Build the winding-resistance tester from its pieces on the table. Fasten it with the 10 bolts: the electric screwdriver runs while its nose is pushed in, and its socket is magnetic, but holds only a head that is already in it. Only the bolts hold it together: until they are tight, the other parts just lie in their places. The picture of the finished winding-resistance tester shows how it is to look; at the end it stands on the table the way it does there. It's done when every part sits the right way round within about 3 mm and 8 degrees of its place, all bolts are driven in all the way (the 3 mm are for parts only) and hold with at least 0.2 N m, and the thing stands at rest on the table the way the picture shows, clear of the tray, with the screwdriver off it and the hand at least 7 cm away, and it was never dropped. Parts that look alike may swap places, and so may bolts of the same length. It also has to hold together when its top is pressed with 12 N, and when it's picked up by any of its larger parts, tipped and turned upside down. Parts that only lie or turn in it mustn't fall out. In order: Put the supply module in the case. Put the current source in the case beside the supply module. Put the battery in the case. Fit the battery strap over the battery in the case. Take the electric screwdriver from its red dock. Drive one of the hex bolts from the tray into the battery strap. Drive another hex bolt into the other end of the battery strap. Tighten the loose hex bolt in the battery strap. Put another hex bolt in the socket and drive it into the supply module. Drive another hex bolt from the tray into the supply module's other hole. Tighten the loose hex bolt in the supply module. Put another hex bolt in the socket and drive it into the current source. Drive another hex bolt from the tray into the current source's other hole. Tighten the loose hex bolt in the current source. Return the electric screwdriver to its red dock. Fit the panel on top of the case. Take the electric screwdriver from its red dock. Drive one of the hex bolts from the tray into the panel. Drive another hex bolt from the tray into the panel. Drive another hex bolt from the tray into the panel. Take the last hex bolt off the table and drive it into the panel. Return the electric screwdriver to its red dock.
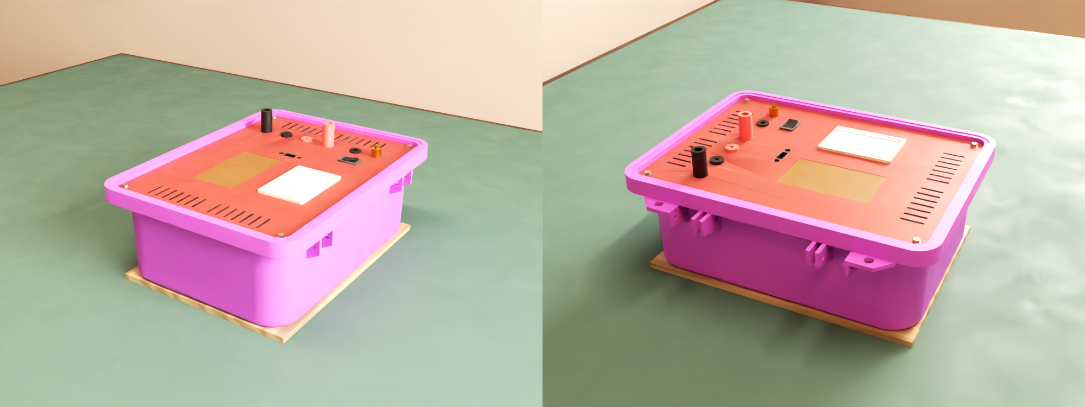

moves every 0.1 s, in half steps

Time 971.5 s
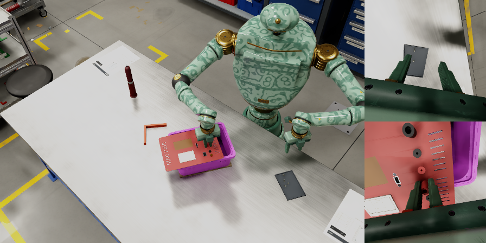C550 R510838495501600500597499523014e479791561 L611839485500600500598500519056e683783497

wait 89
R500496503
R503496506
R507496510
R512496516
R518496522
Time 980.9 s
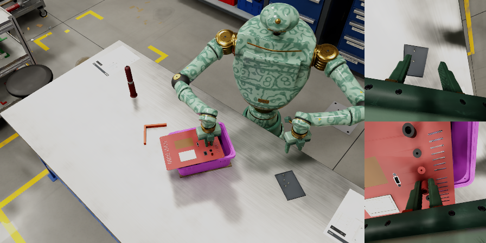C550 R511838497501600500597499523014e478791562 L611839485500600501598500519056e683783497

R521496527
R524498533500498506500
R526502536
R529504536
R528506532
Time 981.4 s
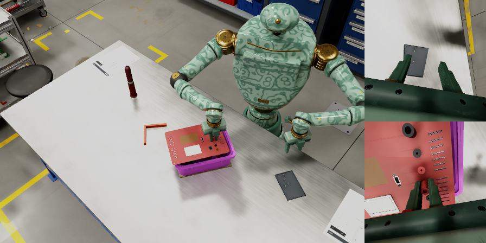C550 R518839506499600500597500523014e476791564 L611839485500600501598500519056e682783497

R524510524
R518516519e504516504
R514518512
R508520506
R504520501
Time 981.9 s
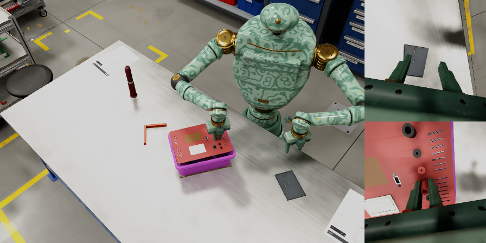C550 R523844510500600501597500523014e477795566 L611839486500600500598500519056e683783497

R503518500
R501512501
R500506503
R499502501
hold
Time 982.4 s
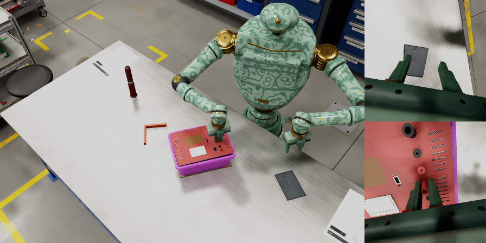C550 R523849510500600501597500523014e478798567 L611839486500600500598500519056e682783497

R500496500
R500496500
hold
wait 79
R497498500
R494498500500502506500
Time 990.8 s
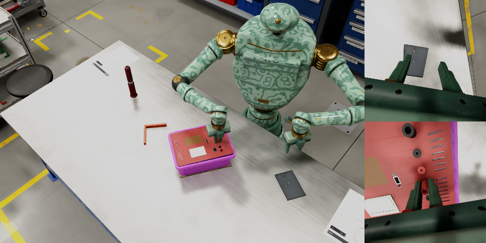C550 R523849510500600501597500523014e478798567 L611839485500600500598500519056e682783497

R494496500506502509500
R496494501510500513500
R497498500507500513500
R500502500504500510500
R506502503
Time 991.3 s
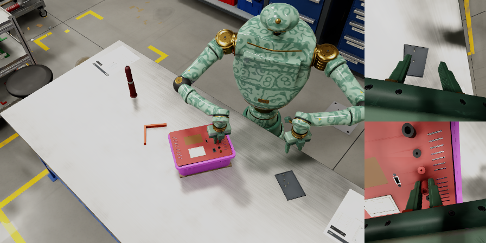C550 R522850510494600507597504522014e480797563 L611839485500600500598500519056e682783497

R510498504
R508498503499500501500
R504498501501498499500
R503500503501500496500
hold
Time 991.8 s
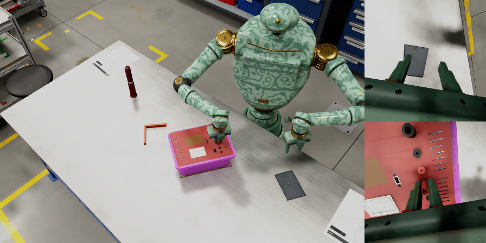C550 R523851510497600508598501522014e480797563 L611839485500600501598500519056e682783497

R501496499499498501500
R501494496
R502494493500496503500
R503494492
R503496494496496501500
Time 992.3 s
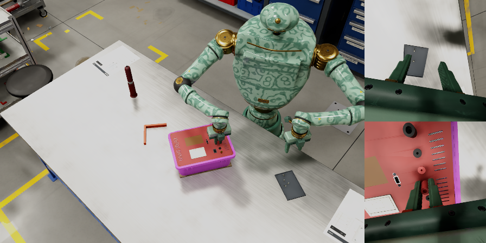C550 R523851509497600508597501524014e480797562 L611839486500600500598500519056e682783497

R503500494493498501500
R501502496492498500500
R499502496492498500500
R497502497493498498500
R497502497494498500500
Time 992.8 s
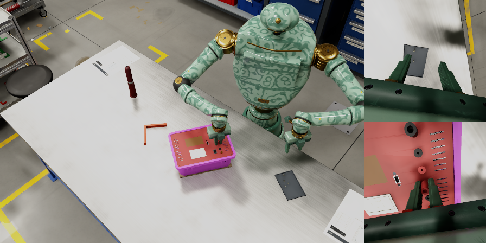C550 R523852509499600501597500525014e479799565 L611839486500600500598500519056e683783497

R497502497
R499502499499498501500
R500500500
R503502500
R504502501
R503500503
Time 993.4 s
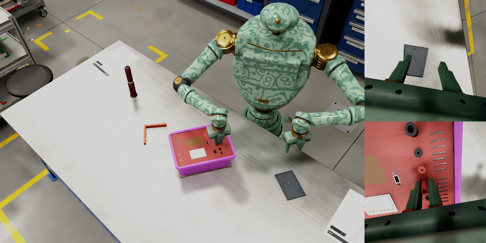C550 R523852509499600500597501525014e479800566 L611839486500600500598500519056e682783497

R501502504
R499502504
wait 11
R497504503
hold
R497504503500500503515
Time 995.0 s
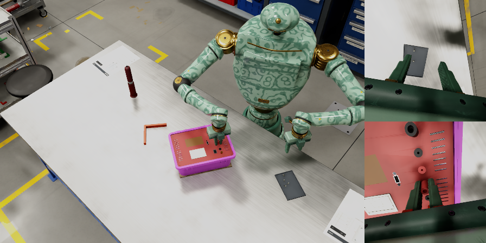C550 R523852509499600500597501525014e479800566 L611839486500600500598500519056e683783497

R500504503500500503512
hold
R501500501
R501496501
R500484503
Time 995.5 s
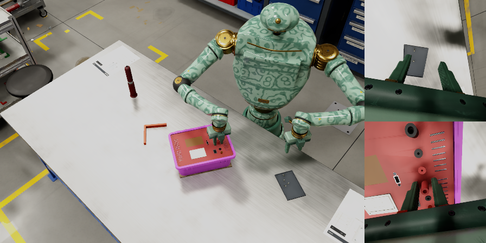C550 R523852509498600500597502525026e479800566 L611839486500600500598500519056e682783497

R497474503e496490499
R492464500
R485456496
R476448493
R469444494501500499500
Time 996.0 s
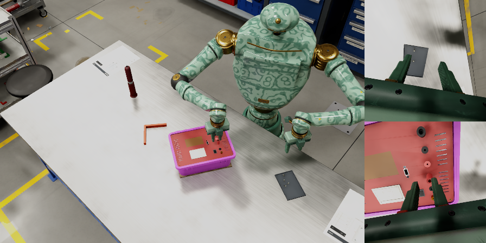C550 R521843509498600500597502525026e476794565 L611839486500600500598500519056e683783497

R465446492
R463450491
R468458492
R475464497
R483472497
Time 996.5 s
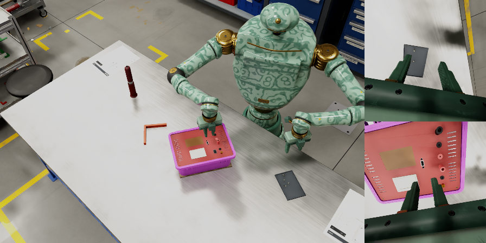C550 R511829506499600501597501525026e473785566 L611839486500600500598500519056e683783497

R489482497
R494490500
hold
hold
hold
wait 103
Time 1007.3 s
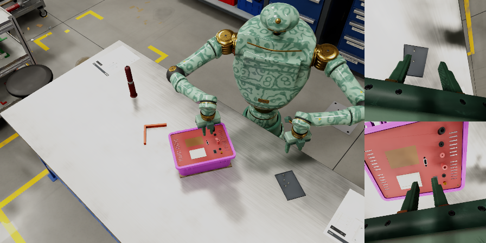C550 R510827506499600501597501525026e472783566 L611839486500600500598500519056e682783497

B500500498
B500499487
B499497469
B498495453
B498494443
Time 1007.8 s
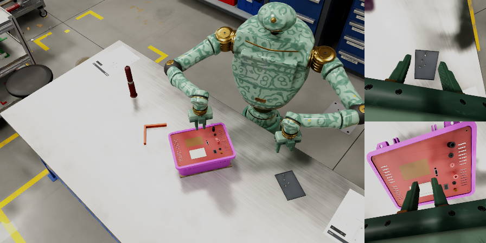C550 R499827517499600501599501515026e469783578 L597839486500600501600500509056e672783492

B498494440
B498495445
B499496457
B499498474
hold
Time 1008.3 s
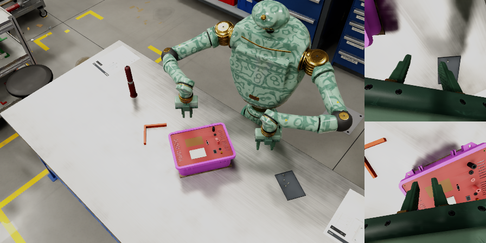C550 R485827535499600501600501500026e465783603 L578839489500600500600500493056e650783482

hold
L503500500
R499500501
hold
hold
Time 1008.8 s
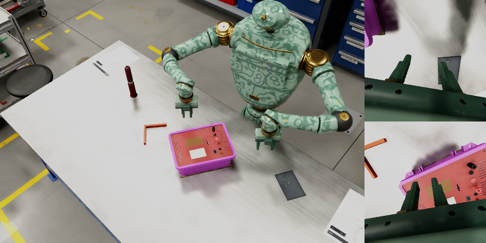C550 R485827535499600501600501500026e465783603 L578839489500600501600500493056e650783482

hold
hold
hold
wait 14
R499498504500498500500
R491498511500492500500
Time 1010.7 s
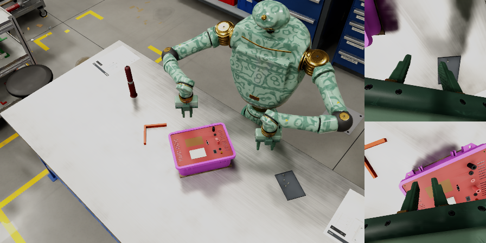C550 R485827536499600501600501501026e465783603 L578839489500600501600500493056e650783482

R480494522500482500503
R464490538500468500500
R450484552500454500504
R438480565500444500500
R431476575500438500504
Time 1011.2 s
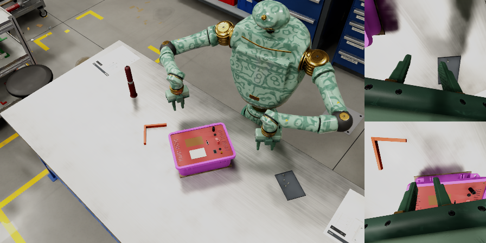C550 R472823549499600500592501539037e462783616 L578839489500600501600500493056e650783482

R429474579500434500500
R429474579500434500505e500492578
R429474577501434501500
R428476575501434501505
R427474577501436501500
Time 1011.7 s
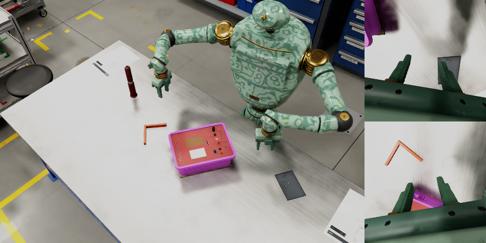C550 R452816570499600499552501585047e462780637 L578839489500600501600500493056e650783482

R427470577503436500504
R428468575500436500500
R431470575500438500505
R431472575501446501500
R431474572501456501505
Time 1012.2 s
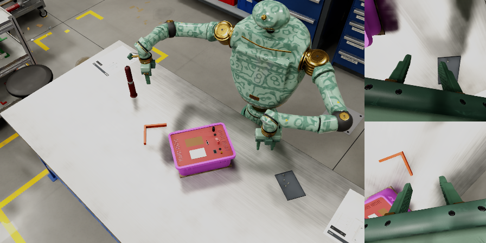C550 R432808590499600499499501600061e465774651 L578839489500600501600500493056e650783482

R431474572500468500500
R428476575500480500503
R429480577501490501500
R429484579
R428486578
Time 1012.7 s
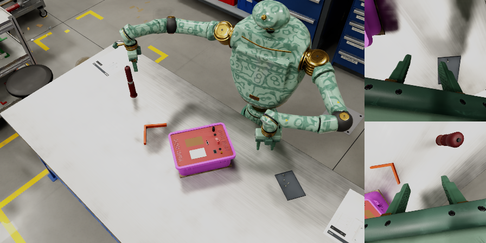C550 R415803608500600499486501599064e466770655 L578839489500600501600500493056e650783482

R429494577
R432506571
R441518563500500503505
R457530547e493520476
R471536531501502501497
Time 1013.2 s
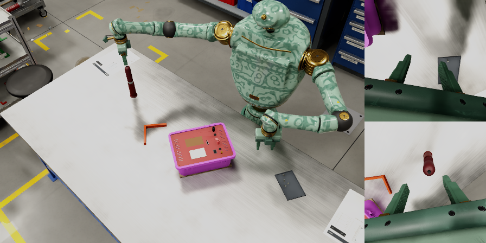C550 R398807627500600498486502599069e464773649 L578839489500600500600500493056e650783482

R484534515
R493524504503500503500
hold
R500502500
hold
R500500500
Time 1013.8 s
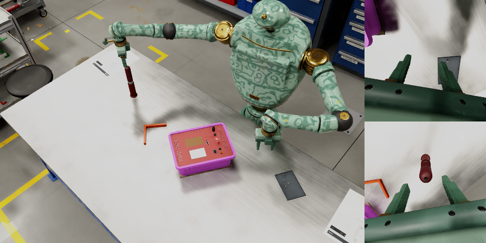C550 R396811629499600500486500599066e464775648 L578839489500600500600500493056e650782482

hold
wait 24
R500498500500500500503
R501502501
R503508500500500500493
R504516501
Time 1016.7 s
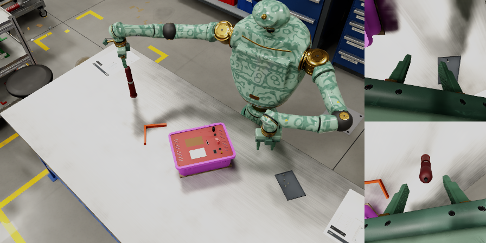C550 R397812628499600500486500599064e464776648 L578839489500600501600500493056e650782482

R504522501500500500496
R504528501
R506532500
R506534503
R503532503
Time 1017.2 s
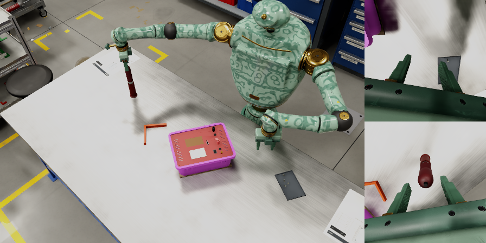C550 R398820629499600500486500599060e465778652 L578839489500600501600500493056e650782482

R500532500
R500536497
R501540499
R501542501
R500540500e501508504
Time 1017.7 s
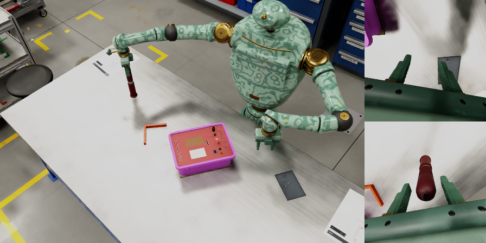C550 R398831629499600500486500599060e466781652 L578839489500600501600500493056e650782482

R500534500
R500522500
R500512500
R501506501
hold
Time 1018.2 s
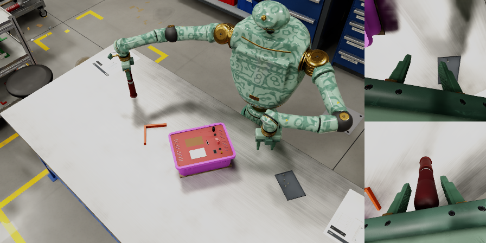C550 R398837629499600500486500599060e466782652 L578839489500600500600500493056e650783482

R500500500
R500500500500500500462
hold
hold
hold
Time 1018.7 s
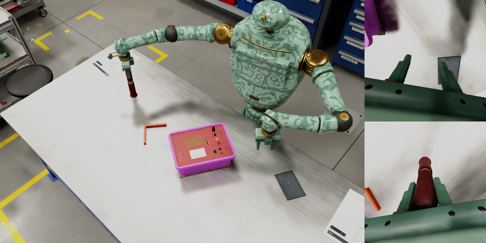C550 R398837629499600500486500599035e466783652 L578839489500600500600500493056e650783482

hold
R501498499
R501494499
R501486499
R501474499
R500458500
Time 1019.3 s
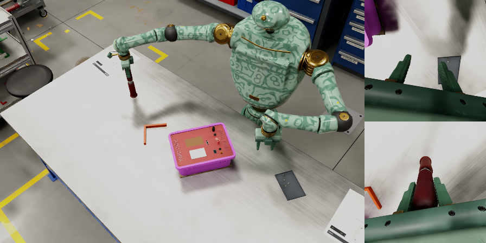C550 R398834628499600500486500599035e466782652 L578839489500600501600500493056e650783482

R500444500
R500434500
R501430499
R501430499
R500430500
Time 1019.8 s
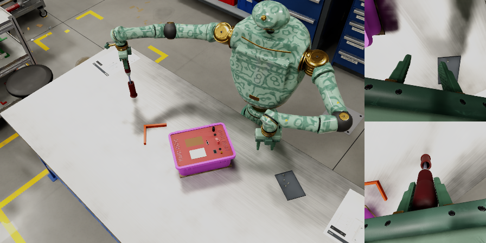C550 R397816628499600500486500599035e465777651 L578839489500600500600500493056e650783482

R501436501
R503444500
R501456501
R500470500
R500482500
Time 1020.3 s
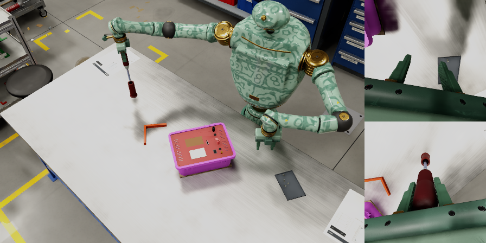C550 R397805628499600500486500599035e463773648 L578839489500600500600500493056e650783482

hold
hold
hold
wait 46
B500500502
B500502513
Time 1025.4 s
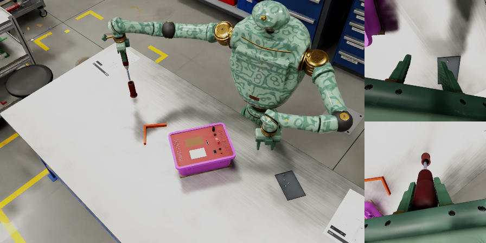C550 R397805627499600500486500599035e463773647 L579839489500600500600500494056e650783482

B501504530
R504494496 B502506546
B502507556
B502507560
B502507556
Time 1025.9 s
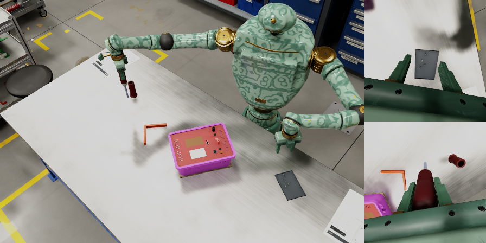C550 R399804586499600500467500594035e460773621 L603839485500600500599500513056e673783491

B501506545
B501504529
hold
R499498504
hold
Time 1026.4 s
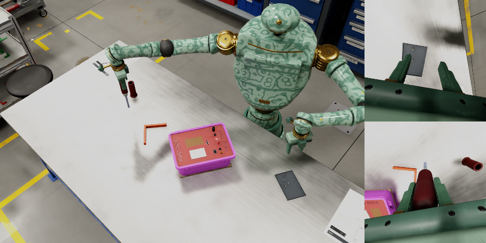C550 R402804572499600500461500592035e460773607 L613839485500600500598500520056e684783497

hold
hold
hold
hold
hold
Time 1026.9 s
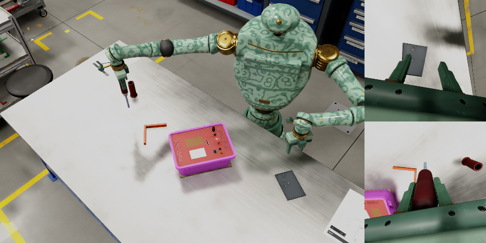C550 R402804572499600500461500592035e460773607 L613839485500600500598500520056e684783497

hold
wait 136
L500498500500502500503
L499492496501508501500
L497484491500518503489
L495476483500536506500
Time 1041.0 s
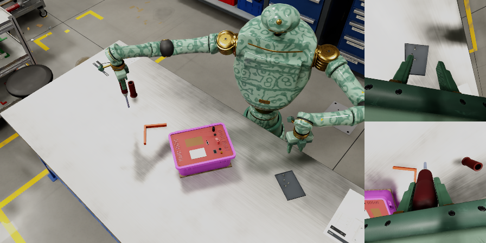C550 R402804572499600500461500592035e460773607 L612837483498600501600502509048e684782497

L489468474503550509488
L486468463503562509500
L484474454500572511486
L481490452500574514500
L481508452498574513490
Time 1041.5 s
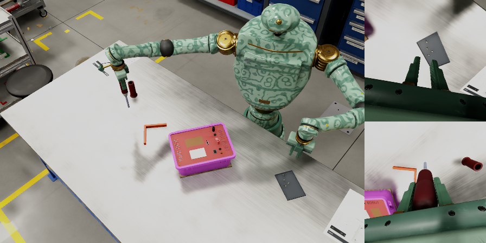C550 R402804572499600500461500592035e460773607 L608831472490599506586512450012e681784495

L485526456496572513500e475544502
L488540462494570514497
L491550470494570517500
L492554477491570517500
L492558483488568517500
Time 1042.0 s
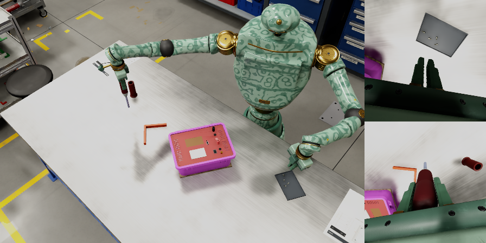C550 R402804572499600500461500592035e460773607 L604843463481598511534517407007e675796497

L493560487488568517500
L493560493488570520500
L493562496487568518500
L496564499487562518500
L497564500486556517500
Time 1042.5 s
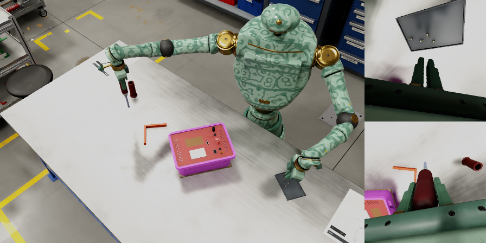C550 R402804572499600500461500592035e460773607 L602860461473595516471508405007e670807502

L499560501488542514500
L500552500491530508500
L500538500494516506500
L501524501497506503500
L501510501
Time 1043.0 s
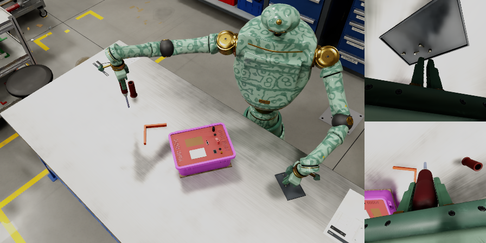C550 R402804572499600500461500592035e460773607 L602871461470594517453501412007e668813505

hold
hold
hold
hold
L501500501
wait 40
L501502499
L500506497
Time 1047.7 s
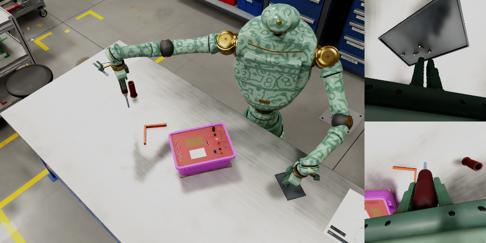C550 R402804572499600500461500592035e460773607 L602872461470594516453500412007e667813505

L497510497
L497516497
L499520499
L499520499
L499516499
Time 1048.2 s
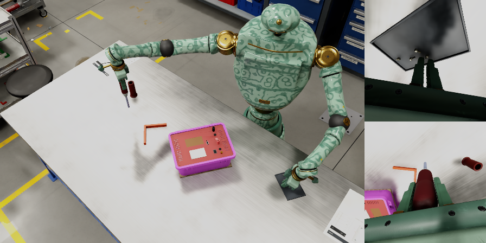C550 R402804572499600500461500592035e460773607 L601876460470594516453501412007e664814506

L500512500
L500506500
hold
L503504500
L503504500500500500493
hold
